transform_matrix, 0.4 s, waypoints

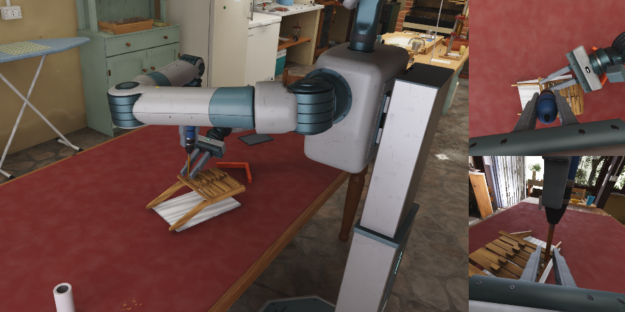R 548 86 859, -8 91 -40, 100 9 -1, 27. L 549 81 983, 1 0 -100, -27 -96 0, 36. Camera -262 1065 1594, 48 -75 -46, -82 -56 6
right matrix: -0.028 0.996 -0.084 0.548 0.399 0.088 0.913 0.086 0.916 -0.008 -0.400 0.859; gripper: 0.027
left matrix: 0.962 -0.275 0.010 0.549 -0.275 -0.962 0.002 0.081 0.009 -0.004 -1.000 0.983; gripper: 0.036

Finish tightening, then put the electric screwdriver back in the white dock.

right matrix: -0.029 0.996 -0.082 0.548 0.407 0.087 0.909 0.085 0.913 -0.007 -0.408 0.855
left matrix: 0.962 -0.271 0.013 0.550 -0.271 -0.963 0.001 0.081 0.013 -0.005 -1.000 0.977; gripper: 0.000
